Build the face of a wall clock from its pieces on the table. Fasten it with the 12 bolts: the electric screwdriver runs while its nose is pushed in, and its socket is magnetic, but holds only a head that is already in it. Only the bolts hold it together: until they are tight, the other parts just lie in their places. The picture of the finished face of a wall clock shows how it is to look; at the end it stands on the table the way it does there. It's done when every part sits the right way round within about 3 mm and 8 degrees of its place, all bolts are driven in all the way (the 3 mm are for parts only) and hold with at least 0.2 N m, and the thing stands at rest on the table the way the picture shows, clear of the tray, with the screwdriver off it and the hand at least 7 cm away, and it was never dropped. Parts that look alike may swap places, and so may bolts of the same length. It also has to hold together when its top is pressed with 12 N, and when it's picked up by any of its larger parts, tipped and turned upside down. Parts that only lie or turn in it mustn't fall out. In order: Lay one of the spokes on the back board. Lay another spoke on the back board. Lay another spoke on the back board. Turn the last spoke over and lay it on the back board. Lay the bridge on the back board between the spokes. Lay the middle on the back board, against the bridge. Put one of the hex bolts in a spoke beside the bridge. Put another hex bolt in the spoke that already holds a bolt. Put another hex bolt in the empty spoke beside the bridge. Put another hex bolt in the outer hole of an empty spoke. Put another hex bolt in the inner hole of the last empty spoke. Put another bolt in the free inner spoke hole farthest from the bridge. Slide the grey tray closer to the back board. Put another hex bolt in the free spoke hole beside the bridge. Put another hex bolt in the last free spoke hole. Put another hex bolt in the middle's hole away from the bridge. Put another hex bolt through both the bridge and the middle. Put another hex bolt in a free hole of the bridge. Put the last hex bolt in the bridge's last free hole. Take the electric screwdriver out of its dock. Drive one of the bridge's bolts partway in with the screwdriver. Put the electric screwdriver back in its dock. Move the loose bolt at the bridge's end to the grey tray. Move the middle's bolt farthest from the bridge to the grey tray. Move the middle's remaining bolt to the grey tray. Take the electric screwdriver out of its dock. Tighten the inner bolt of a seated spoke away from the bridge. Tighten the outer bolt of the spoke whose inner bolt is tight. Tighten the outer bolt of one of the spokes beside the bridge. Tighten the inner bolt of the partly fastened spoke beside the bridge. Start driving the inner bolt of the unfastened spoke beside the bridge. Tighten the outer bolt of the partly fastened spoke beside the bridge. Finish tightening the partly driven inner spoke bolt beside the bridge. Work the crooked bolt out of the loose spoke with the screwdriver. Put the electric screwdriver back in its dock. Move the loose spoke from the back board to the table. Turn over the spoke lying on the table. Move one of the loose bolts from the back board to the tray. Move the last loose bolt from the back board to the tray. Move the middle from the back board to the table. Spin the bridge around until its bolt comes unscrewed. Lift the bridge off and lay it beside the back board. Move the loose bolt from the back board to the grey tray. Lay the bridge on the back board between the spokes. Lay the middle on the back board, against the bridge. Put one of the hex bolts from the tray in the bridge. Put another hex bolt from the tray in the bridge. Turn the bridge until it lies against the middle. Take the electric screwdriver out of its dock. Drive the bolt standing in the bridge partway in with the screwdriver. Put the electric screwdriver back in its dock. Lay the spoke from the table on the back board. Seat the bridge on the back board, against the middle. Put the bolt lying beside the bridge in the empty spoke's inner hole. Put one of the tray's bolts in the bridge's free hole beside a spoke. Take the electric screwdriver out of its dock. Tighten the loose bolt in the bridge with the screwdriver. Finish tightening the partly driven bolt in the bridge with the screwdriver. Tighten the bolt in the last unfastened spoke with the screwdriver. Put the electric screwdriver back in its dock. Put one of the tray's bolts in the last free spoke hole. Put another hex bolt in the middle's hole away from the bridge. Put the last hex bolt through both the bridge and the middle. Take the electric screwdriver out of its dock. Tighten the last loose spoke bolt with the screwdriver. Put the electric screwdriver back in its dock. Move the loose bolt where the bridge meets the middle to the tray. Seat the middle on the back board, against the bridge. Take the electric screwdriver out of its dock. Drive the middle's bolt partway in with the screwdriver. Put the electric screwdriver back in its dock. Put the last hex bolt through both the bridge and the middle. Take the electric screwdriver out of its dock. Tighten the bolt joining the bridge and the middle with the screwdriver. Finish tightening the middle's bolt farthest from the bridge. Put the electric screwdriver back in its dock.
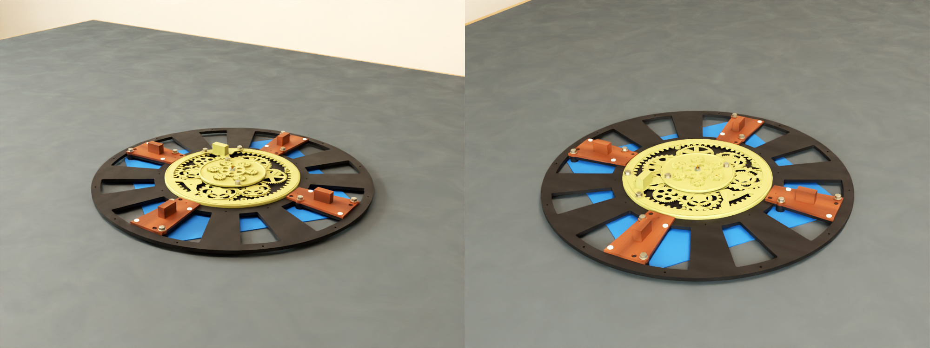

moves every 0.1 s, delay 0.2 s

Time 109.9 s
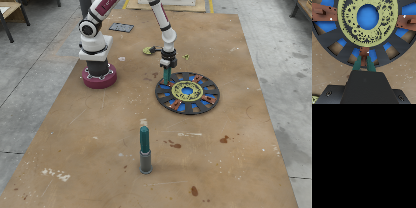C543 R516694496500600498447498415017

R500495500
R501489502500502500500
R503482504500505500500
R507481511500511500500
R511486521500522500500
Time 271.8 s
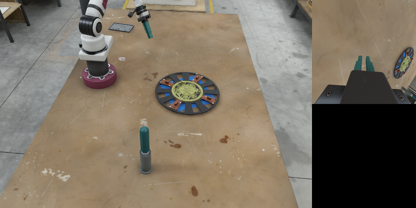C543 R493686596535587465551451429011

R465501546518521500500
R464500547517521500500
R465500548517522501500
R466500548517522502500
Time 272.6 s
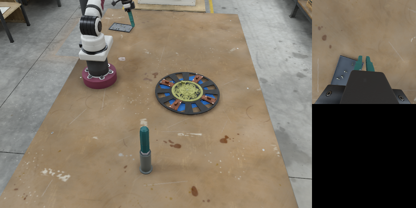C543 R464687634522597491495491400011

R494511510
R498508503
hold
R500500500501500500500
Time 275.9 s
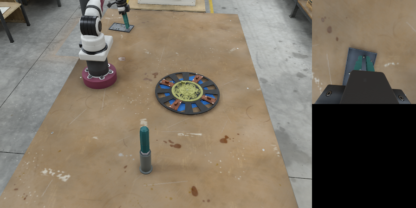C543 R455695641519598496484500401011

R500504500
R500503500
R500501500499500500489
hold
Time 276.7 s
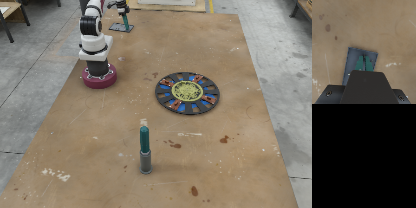C543 R455696641519598496484499401006

hold
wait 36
R500498499
R500492499
R504484495499499499500
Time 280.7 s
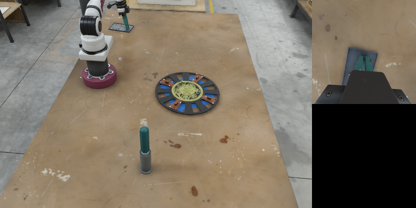C543 R455696641519598496484499401006

R511479488498497498500
R520480476496494497500
R528485464493492496500
R533489456492491495500
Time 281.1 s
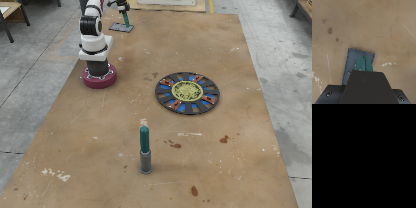C543 R457691639520598496486499401006

R533490453491490495500
R531490452490489495500
R531490450488489495500
R530490450488489496500
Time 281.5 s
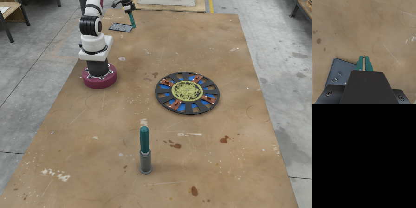C543 R470685623527596491499491400006

R529490449487489496500
R528491448486489497500
R527492448486489498500
R527492448485489498500
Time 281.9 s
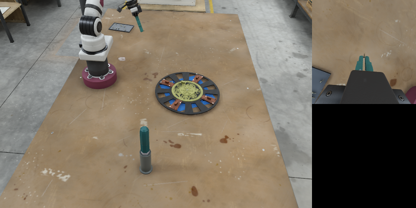C543 R482681603534592482514476404006

R526491448484488499500
R526491448483488500500
R526491447482488501500
R527492448481488502500
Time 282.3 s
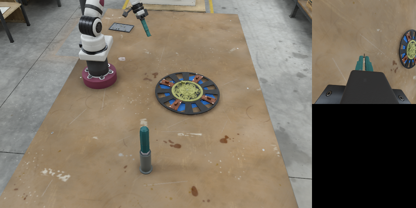C543 R494678582540587471529458414006

R528494448480487504500
R530496448480488505500
R531498448480488506500
R532500449479488507500
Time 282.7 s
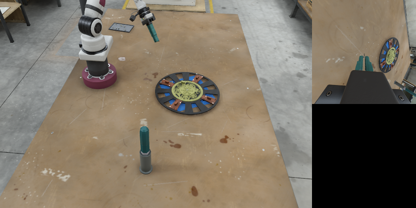C543 R505675561543579457545440434006

R533501451479488509500
R534501453480489510500
R535501454481490511500
R535501454481491511500
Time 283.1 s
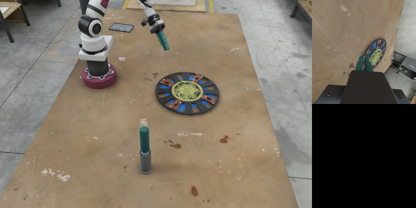C543 R517675542544572445560432458006

R534502455482491512500
R534503455483491512500
R534504455484492513500
R535504455484492513500
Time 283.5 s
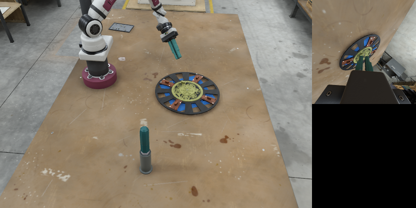C543 R534676522540561432577437488006

R534504454485493514500
R534505455486493514500
R533506456486493514500
R533508455487494515500
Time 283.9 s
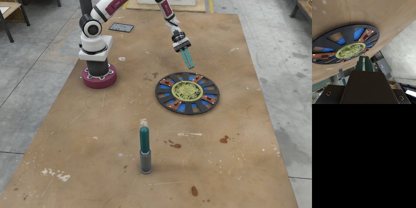C543 R548678503536553423588453509006

R533508453487495515500
R531508453488495515500
R529508454489495515500
R523511463491495512500
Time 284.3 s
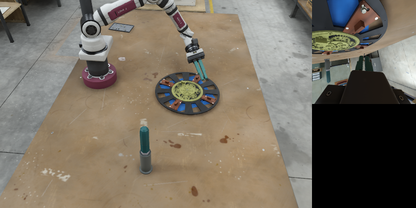C543 R561681487531546417594474520006

R516514475494496508500
R509514487497498504500
R504512495
R501508499499499500500
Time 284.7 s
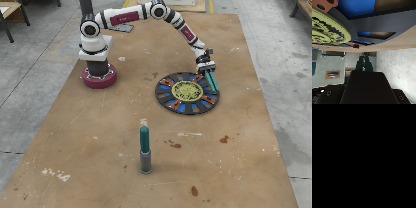C543 R572686469527539412596497528006

hold
hold
hold
hold
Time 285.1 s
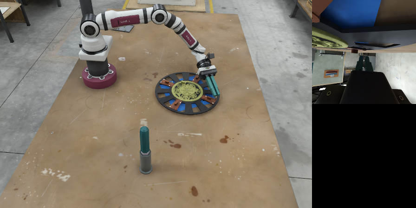C543 R573689468528538412596498529006

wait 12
R500501500501500500500
R500505500502501499500
R499507500502502498500
hold
hold
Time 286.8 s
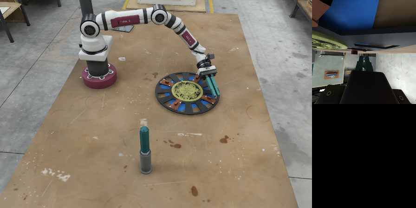C543 R573691468527540412596497528006

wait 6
R500501500
R500503500
R500504500
R500504500
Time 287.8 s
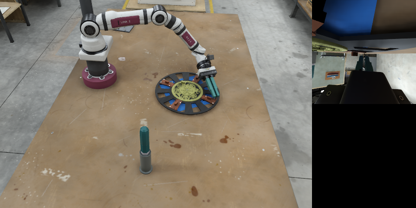C543 R573691468527540412596496528006

R500503500
R500502500
R500502500
hold
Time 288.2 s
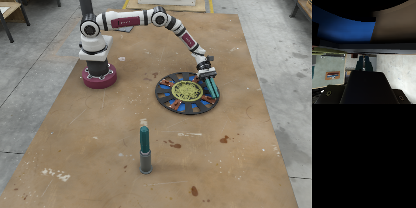C543 R573693468527540412596496528006

hold
hold
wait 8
R500501501500500501509
hold
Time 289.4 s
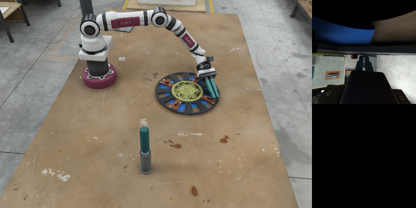C543 R573693468527540412596496528006

hold
R500500500
R500500500501500500514
R500500500501500500504
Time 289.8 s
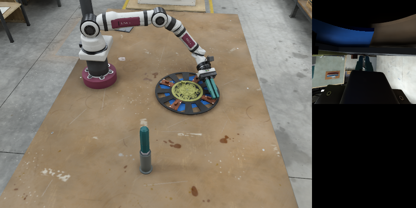C543 R573693468527539412596497528007

R499500500500500500497
hold
R500500500500500500497
hold
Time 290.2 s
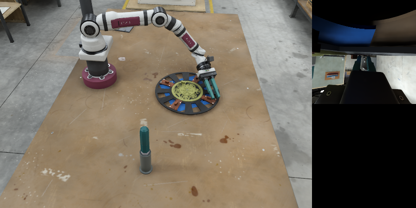C543 R573694468527540412596497528017

R500499500
R500497500500500500497
R500494500
R500491500
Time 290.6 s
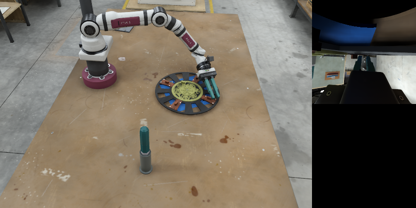C543 R573693468527540412596497528011

R500492500
hold
hold
hold
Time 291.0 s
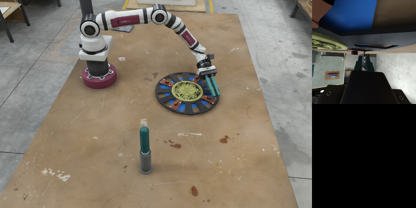C543 R573690468527540412596496528011

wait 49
R499498501
R498493503501501499500
R493491509502502497500
R484491520505503494500
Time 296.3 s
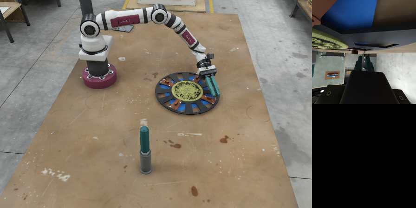C543 R572690468527540412596496528011

R475493532508504491500
R468497540511506489500
R465499544512507488500
R464500546512508488500
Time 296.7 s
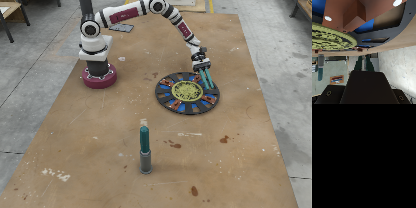C543 R565686478528545415596484523011

R466501546512509489500
R467502546512510490500
R466502546513510490500
R464501546513510489500
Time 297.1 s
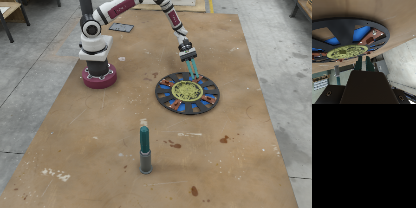C543 R550686497528554421593465509011

R463501545512510490500
R463502545512510490500
R464502546513511491500
R464502546513511491500
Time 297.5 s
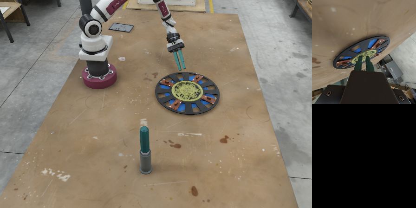C543 R535686516528563428586451490011

R464502547513511491500
R464501547513512492500
R464501546512512492500
R463502546512512493500
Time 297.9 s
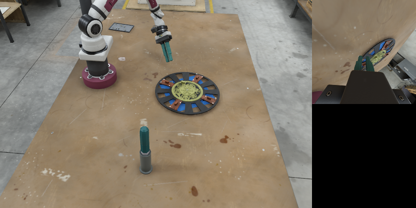C543 R519686535528572436575442468011

R464502547513513493500
R467501547513513493500
R467500546513513493500
R465500545513513494500
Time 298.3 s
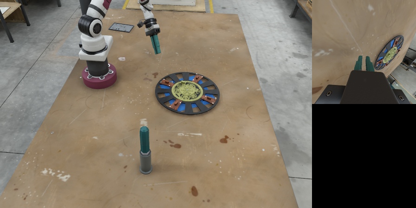C543 R504686553526579444561442447011

R464500546513513495500
R464500547512513495500
R464500549512514495500
R464500549513514495500
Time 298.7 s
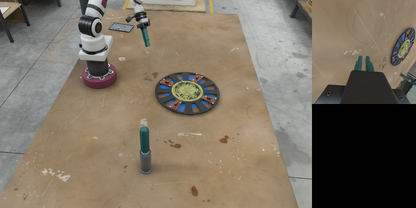C543 R491686569525584452547446430011

R464500548513514496500
R464501548512514496500
R464501548512514497500
R464502548513515497500
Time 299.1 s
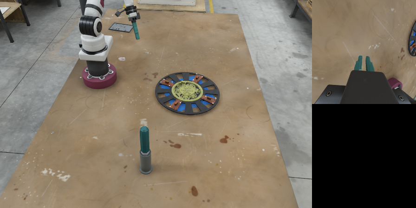C543 R474686591524590463525458413011

R464502548513515497500
R464500548512515498500
R464499548512515498500
R466500547513514499500
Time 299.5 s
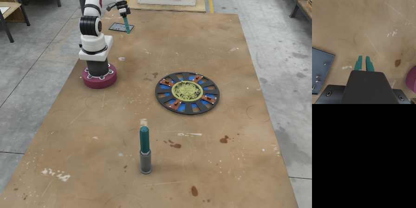C543 R458686610522594473503472404011

R466501547513514499500
R466501546512515499500
R468503543511514500500
R473507537510511500500
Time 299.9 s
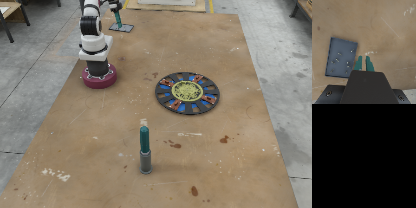C543 R444686629520597484482488402011

R481511527507508500500
R490512515504504501500
R496510507503501501500
hold
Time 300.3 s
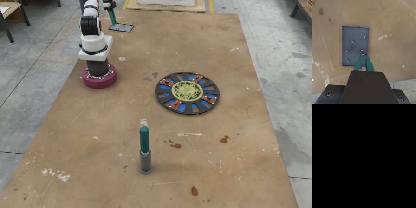C543 R434689641519598491468497405011

hold
R500500501
hold
hold
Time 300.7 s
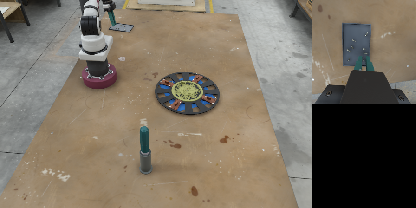C543 R433691642518598493467499405011

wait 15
R498501501
R492505503
R489508504
R491508503
R494507502
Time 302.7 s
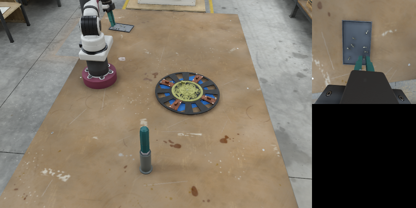C543 R431692643518598493467499405011

R497507500500501501500
R499505500
R500504500
R500503501
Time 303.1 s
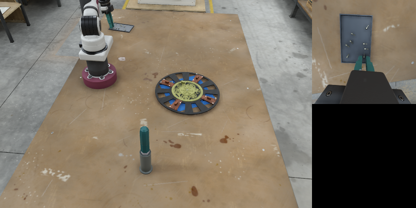C543 R429695643518598493467499406011

hold
R500501500500500500489
hold
hold
